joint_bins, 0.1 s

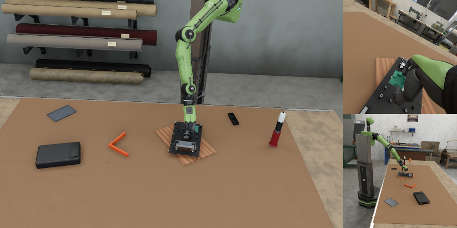R joints -50 61 62 -6 122, 129 -682 838, 13 9 -99, 36 -93 -3, 24, tips 17 19 107, 16 74 108, 6 44 66, -10 41 59. Torso joints 849. Base. Camera 534 -1981 1953, -31 74 -60, 91 41 4

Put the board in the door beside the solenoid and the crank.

129 127 127 128 126 25 128 128 128 128 128 128 128 128 128 128 128 128 128 128 128 128
